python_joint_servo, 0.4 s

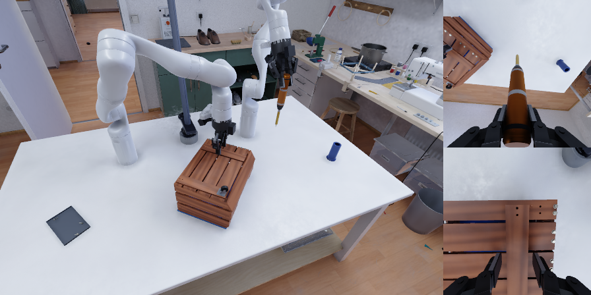R joints 19 44 -64 89 40 73 138, 336 58 199, 0 1 -100, -73 69 1, 49. L joints 35 -33 9 112 21 77 145, 298 340 428, 47 6 -88, -14 99 0, 31. Camera 1016 -216 807, -71 29 -64, 36 93 3
right.servo_j([0.329, 0.761, -1.114, 1.550, 0.701, 1.275, 2.409])
right.gripper.move(0.049)
left.servo_j([0.616, -0.569, 0.161, 1.949, 0.366, 1.341, 2.531])
left.gripper.move(0.031)

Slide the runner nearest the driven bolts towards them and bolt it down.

right.servo_j([0.336, 0.774, -1.103, 1.562, 0.713, 1.254, 2.400])
left.servo_j([0.617, -0.569, 0.161, 1.945, 0.365, 1.344, 2.532])
left.gripper.move(0.001)
